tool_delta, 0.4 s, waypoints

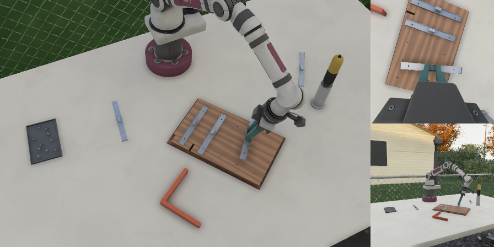R 198 1003 646, -28 94 17, 32 -8 95, 17. Camera 1071, 0 83 56, 100 0 0

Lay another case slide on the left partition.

R492468521501502525483
